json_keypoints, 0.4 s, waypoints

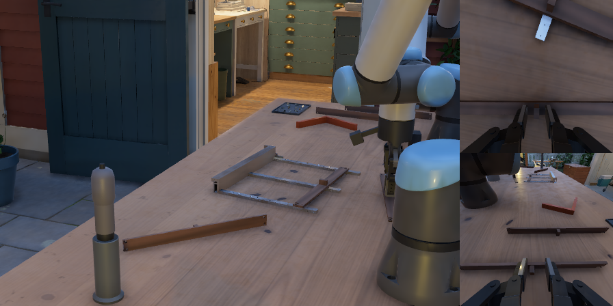R 298 -783 61, 8 82 -57, 100 -9 0, 28. L 171 34 33, 1 1 -100, 22 -98 -1, 28. Camera 13 1418 513, 35 -89 -29, -93 -37 1
{"right": {"points": [288.5, -880.4, 130.0, 273.8, -780.4, 61.1, 321.4, -784.7, 61.2]}, "left": {"points": [170.4, 32.7, 152.9, 176.4, 10.0, 32.8, 165.9, 57.1, 33.1]}}

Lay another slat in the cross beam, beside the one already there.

{"left": {"points": [170.3, 32.9, 153.1, 173.4, 23.4, 33.0, 168.8, 43.9, 33.1]}}
